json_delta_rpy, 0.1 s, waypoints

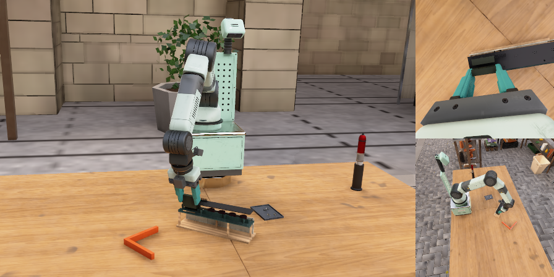R 442 -160 108, -26 22 -94, 59 81 2, 48. Camera 1820 -398 693, -94 20 -26, 20 98 3

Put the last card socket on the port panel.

{"arm": {"position": {"x": 0.1, "y": -0.7, "z": -2.9}, "rotation": {"roll": -1.2, "pitch": 0.6, "yaw": 0.3}, "grip": 0.40}}
